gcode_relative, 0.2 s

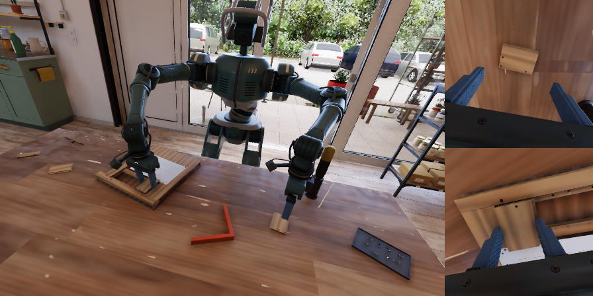R 591 -230 50, -6 6 -100, -24 -97 -5, 50. L 595 272 98, 0 0 -100, -98 20 0, 100. Base. Camera 1106 129 563, -85 -15 -51, -22 97 8

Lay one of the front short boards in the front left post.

T1 G91 G1 X1.0 Y-0.3 Z-2.1 A-0.1 B-0.7 C0.0 S43.9
T2 G91 G1 X0.0 Y0.0 Z0.0 A0.0 B0.0 C0.0 S100.5
